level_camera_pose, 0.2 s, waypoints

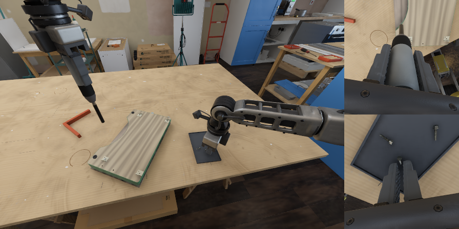R 149 452 295, 0 100 0, 55 0 84, 7. L -239 164 326, 1 100 1, 83 0 -56, 32. Base. Head 4 42. Camera 473, 0 67 74, 100 0 0
R537613324500600500555500584007 L440541331501600501583500444032 B500500500 E500500

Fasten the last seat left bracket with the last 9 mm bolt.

R537614324500600500555500583009 L440541331501600501583500444000 E499500
